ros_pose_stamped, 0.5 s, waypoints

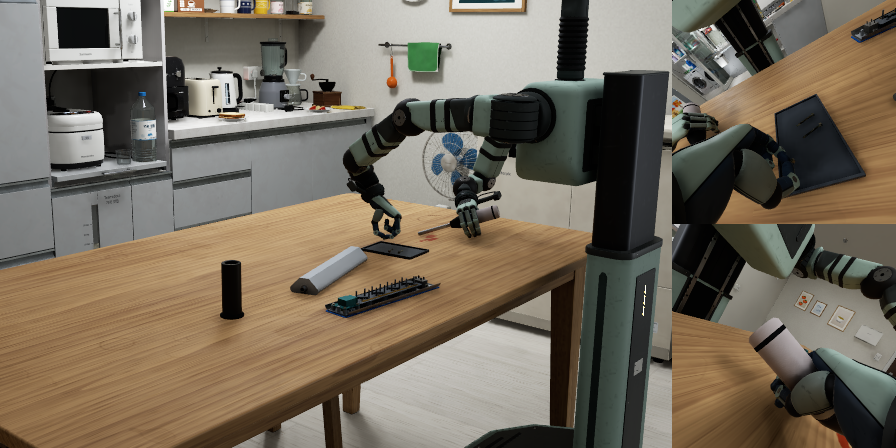R 335 -83 783, -52 30 -80, -26 84 48, 0, tips 12 42 99, 18 42 102, 4 30 98, -10 37 99. L 482 132 778, -5 29 -96, 89 44 8, 0, tips 15 -34 90, 16 -44 91, 6 -37 54, -9 -35 49. Base. Camera -871 1855 1326, 65 -73 -23, -75 -66 1
right_pose: {position: {x: 0.3352, y: -0.0831, z: 0.7834}, orientation: {x: 0.193, y: -0.928, z: -0.211, w: 0.239}}
right_gripper: {position: 0.0000}
right_thumb: {thumb_x: 0.0122, thumb_y: 0.0417, thumb_z: 0.0994}
right_index: {index_x: 0.0178, index_y: 0.0420, index_z: 0.1024}
right_middle: {middle_x: 0.0043, middle_y: 0.0298, middle_z: 0.0977}
right_ring: {ring_x: -0.0098, ring_y: 0.0366, ring_z: 0.0989}
left_pose: {position: {x: 0.4824, y: 0.1322, z: 0.7784}, orientation: {x: -0.518, y: -0.843, z: -0.110, w: 0.097}}
left_gripper: {position: 0.0000}
left_thumb: {thumb_x: 0.0152, thumb_y: -0.0335, thumb_z: 0.0898}
left_index: {index_x: 0.0159, index_y: -0.0445, index_z: 0.0910}
left_middle: {middle_x: 0.0056, middle_y: -0.0372, middle_z: 0.0541}
left_ring: {ring_x: -0.0086, ring_y: -0.0348, ring_z: 0.0486}
base: {forward: 0.0000, left: 0.0000, turn_left: 0.000}

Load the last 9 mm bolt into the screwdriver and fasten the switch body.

right_pose: {position: {x: 0.3354, y: -0.0832, z: 0.7841}, orientation: {x: 0.193, y: -0.928, z: -0.210, w: 0.239}}
right_thumb: {thumb_x: 0.0220, thumb_y: 0.0638, thumb_z: 0.0865}
right_index: {index_x: 0.0159, index_y: 0.0201, index_z: 0.0870}
right_middle: {middle_x: 0.0042, middle_y: 0.0285, middle_z: 0.0965}
right_ring: {ring_x: -0.0094, ring_y: 0.0352, ring_z: 0.0981}
left_pose: {position: {x: 0.4823, y: 0.1320, z: 0.7812}, orientation: {x: -0.518, y: -0.843, z: -0.110, w: 0.098}}
left_thumb: {thumb_x: 0.0155, thumb_y: -0.0370, thumb_z: 0.0879}
left_index: {index_x: 0.0168, index_y: -0.0412, index_z: 0.0890}
left_middle: {middle_x: 0.0056, middle_y: -0.0380, middle_z: 0.0532}
left_ring: {ring_x: -0.0086, ring_y: -0.0358, ring_z: 0.0476}
base: {forward: -0.0002, left: 0.0002, turn_left: 0.000}
